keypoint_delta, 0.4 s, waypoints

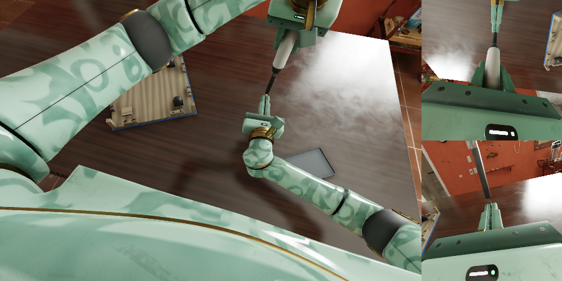R 173 468 370, 20 0 98, 98 0 -20, 3. L 175 284 383, 12 95 30, -93 0 37, 30. Base. Camera 1322, 0 90 44, 100 0 0

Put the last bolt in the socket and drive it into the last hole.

R500498500496503500504503498 L500510500528501489473501511 B500499500
